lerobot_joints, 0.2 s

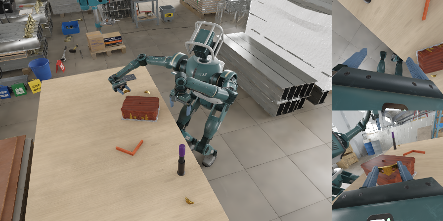R joints 72 76 -94 62 5 94 -111, 443 -417 133, 19 98 0, 98 -19 0, 53. L joints 112 27 -81 73 -76 113 -129, 501 152 295, 0 0 -100, 0 -100 0, 110. Torso joints 254. Base. Camera 1348 794 1185, -57 -51 -65, -65 76 -2
{"right_j1.pos": 72.0, "right_j2.pos": 76.3, "right_j3.pos": -94.1, "right_j4.pos": 61.6, "right_j5.pos": 5.0, "right_j6.pos": 94.4, "right_j7.pos": -111.2, "right_grip.pos": 48, "left_j1.pos": 111.9, "left_j2.pos": 27.1, "left_j3.pos": -80.7, "left_j4.pos": 73.4, "left_j5.pos": -75.6, "left_j6.pos": 113.5, "left_j7.pos": -129.0, "left_grip.pos": 100, "t1.pos": 254.1, "forward.pos": 0.0, "left.pos": 0.0, "turn_left.pos": 0.0}

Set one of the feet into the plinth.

{"right_j1.pos": 71.3, "right_j2.pos": 75.8, "right_j3.pos": -94.2, "right_j4.pos": 61.0, "right_j5.pos": 5.2, "right_j6.pos": 94.6, "right_j7.pos": -111.9, "right_grip.pos": 39, "left_j1.pos": 111.9, "left_j2.pos": 27.1, "left_j3.pos": -80.7, "left_j4.pos": 73.4, "left_j5.pos": -75.6, "left_j6.pos": 113.5, "left_j7.pos": -129.0, "left_grip.pos": 100, "t1.pos": 254.1, "forward.pos": 0.0, "left.pos": 0.0, "turn_left.pos": 0.0}
